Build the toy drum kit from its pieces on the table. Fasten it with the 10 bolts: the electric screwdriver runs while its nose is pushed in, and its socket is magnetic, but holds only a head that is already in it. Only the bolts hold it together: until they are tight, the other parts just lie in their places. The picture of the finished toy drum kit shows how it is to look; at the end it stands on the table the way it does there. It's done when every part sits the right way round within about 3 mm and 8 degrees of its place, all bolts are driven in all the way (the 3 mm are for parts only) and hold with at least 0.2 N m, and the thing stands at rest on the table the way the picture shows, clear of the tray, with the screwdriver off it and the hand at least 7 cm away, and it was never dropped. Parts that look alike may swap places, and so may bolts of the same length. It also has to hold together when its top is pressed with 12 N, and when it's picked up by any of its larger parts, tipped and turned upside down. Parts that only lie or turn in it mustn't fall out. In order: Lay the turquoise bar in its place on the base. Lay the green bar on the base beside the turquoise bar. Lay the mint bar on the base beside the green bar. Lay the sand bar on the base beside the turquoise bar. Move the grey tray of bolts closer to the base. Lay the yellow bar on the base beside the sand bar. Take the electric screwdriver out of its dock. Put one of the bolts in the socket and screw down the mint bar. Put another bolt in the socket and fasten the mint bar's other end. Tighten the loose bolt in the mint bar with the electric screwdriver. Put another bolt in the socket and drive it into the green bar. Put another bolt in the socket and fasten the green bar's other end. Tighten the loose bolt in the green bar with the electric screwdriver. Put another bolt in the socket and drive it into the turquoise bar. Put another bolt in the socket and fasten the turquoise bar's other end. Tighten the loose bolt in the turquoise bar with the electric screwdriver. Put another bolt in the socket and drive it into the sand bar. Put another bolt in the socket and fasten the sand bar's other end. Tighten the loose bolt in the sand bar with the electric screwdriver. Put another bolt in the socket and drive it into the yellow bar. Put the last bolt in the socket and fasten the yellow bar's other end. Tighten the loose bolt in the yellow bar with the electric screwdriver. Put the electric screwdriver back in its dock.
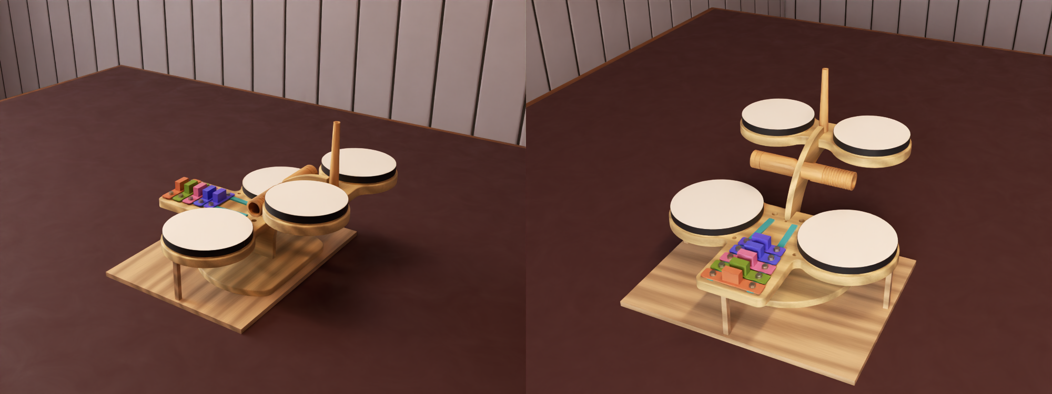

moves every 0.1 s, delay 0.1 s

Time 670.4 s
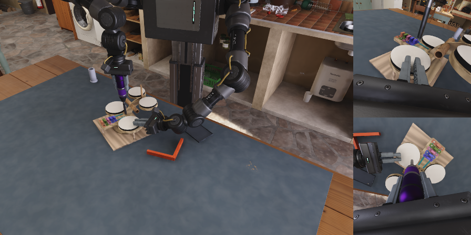C538 R439641480500600500400500501035e393544509 L451682473408523533533500594009e560622473

R485500509500471500500 L501502500
R485500508500470500500
R485500508500471500500
R485501509500474500500
R484504509500480500500
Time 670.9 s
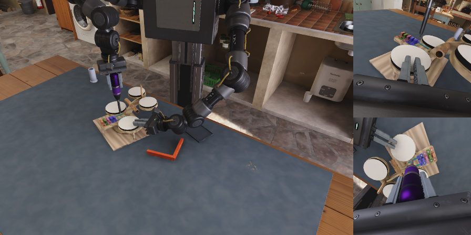C538 R432642484500600500412500453035e387542514 L451682473408522533533500594009e560623473

R483506510500487500500
R481509511500493500500e486503510
R482510511
R484509510500499500500
R488507508
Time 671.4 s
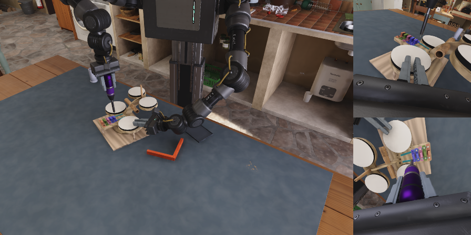C538 R423647489500600500419500442035e380545519 L451682473408522533533500594009e560623473

R494503504
R498500501
hold
hold
hold
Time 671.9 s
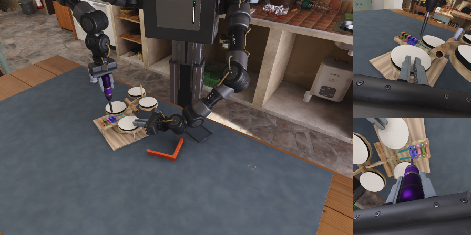C538 R421648490500600500419500442035e379545520 L451682473408522533533500594009e560623473

hold
hold
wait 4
R501500499
R502504496
R502507495
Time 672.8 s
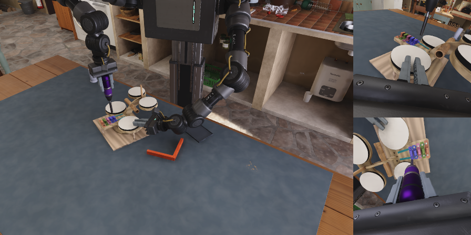C538 R422649490500600500419500442035e379546519 L451682473408522533533500594009e560623473

R501507496
R501505498
R501503500
R500502501
R500502500
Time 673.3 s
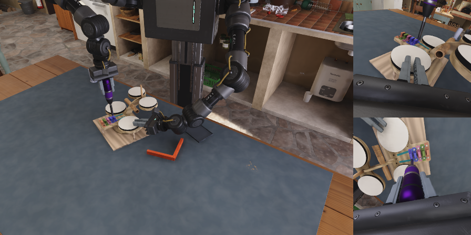C538 R422652489500600500419500442035e380548518 L451682473408522533533500594009e560623473

hold
hold
hold
hold
hold
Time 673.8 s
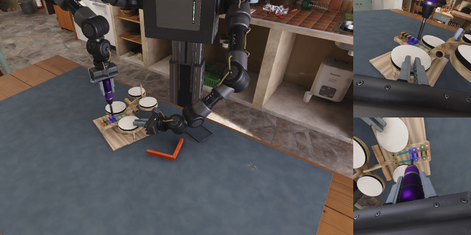C538 R422652489500600500419500442035e380549518 L451682473408522533533500594009e560623473

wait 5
R500500500
hold
R500501500
R500502500
hold
hold
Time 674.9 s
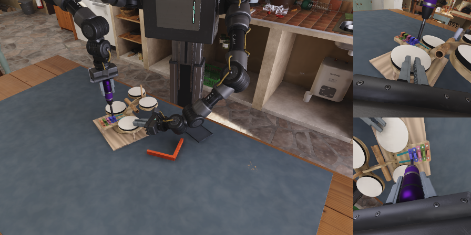C538 R422653489500600500419500442035e380549517 L451682473408522533533500594009e560623473

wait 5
R500500500
R500501500
R500502500
R500504500
R500504500
hold
R500503500
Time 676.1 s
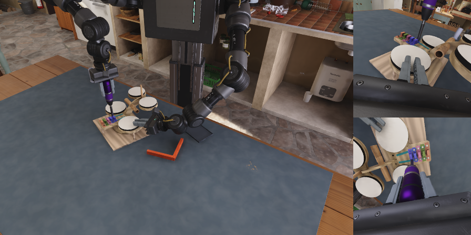C538 R422654489500600500419500442035e380550517 L451682473408522533533500594009e560623473

hold
hold
hold
hold
hold
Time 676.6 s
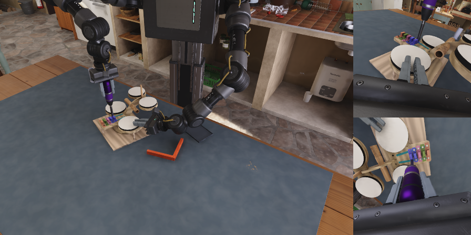C538 R422654489500600500419500442035e380550517 L451682473408522533533500594009e560623473

hold
hold
hold
hold
hold
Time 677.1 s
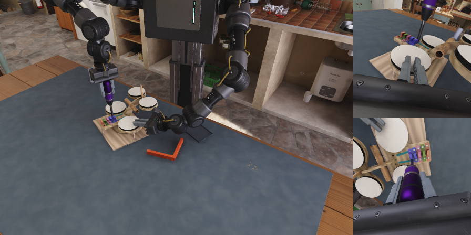C538 R422654489500600500419500442035e380550517 L451682473408522533533500594009e560623473

hold
hold
hold
hold
hold
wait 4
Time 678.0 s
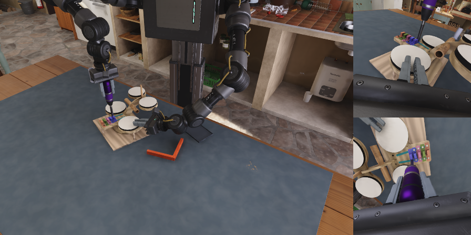C538 R422654489500600500419500442035e380550517 L451682473408522533533500594009e560623473

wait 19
R500501500
R500499500
R500495500
R500492501
R501487500
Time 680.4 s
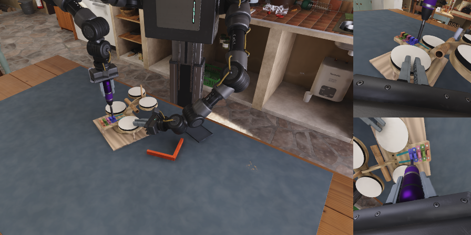C538 R422653489500600500419500442035e380549518 L451682473408522533533500594009e560623473

R501482500
R502481500500502500500 L503500500
R505485498500508500500 L509494497500500499500
R510491495500514500500e509493495 L516488496501500497500
R514493493500518500500 L522487497505498494500
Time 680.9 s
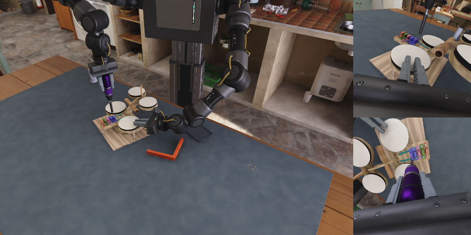C538 R423646488500600500415500448035e381544518 L453681472408523532533500594009e564620471

R516493493500520500500 L526491502511496488500
R517492493500521500500 L529498508519492480500e526474486
R516492494500521500500 L529505513523488474500
R515492493500521500500 L531510516525485470500
R515492493500520500500 L532509516525483470500
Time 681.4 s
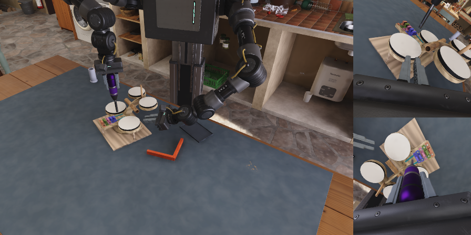C538 R431643485500600500402500481035e387543514 L466680475414542530515466593009e576608465

R516493493500520500500 L532509516524480471500
R517493493500521500500e514496491 L532509516522478471500
R516493493500521500500 L532509516521476471500
R516493493499521500500 L533509515519474472500
R516494493500521500500 L533509516517472473500
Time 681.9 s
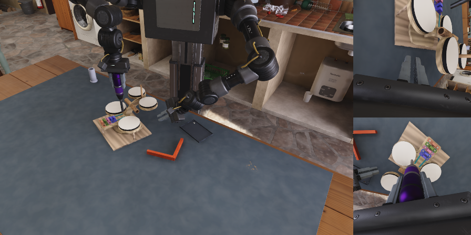C538 R438640481500600500401500513035e392542511 L481684482431568524465439571009e582602464

R516493493500521500500 L533507515516470474500e496488495
R516493493500521500500 L533508514514469474500
R516493493500521500500 L533508514512467474500
R515492493500521500500 L533508515509466475500
R515493494500520500500e514496493 L534508515507465476500
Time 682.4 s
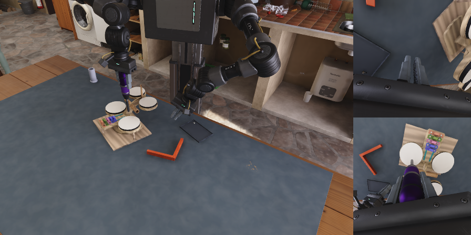C538 R447637477500600500414500552035e399542506 L500689490460590514411458516009e579597461

R514495494500519500500 L534508515505465477500
R513498495500517500500 L533507515502464478500e466496497
R509503497500512500500 L531507515500465480500
R505508498499507500500 L527507514498468482500
R502512499 L519512511498476487500
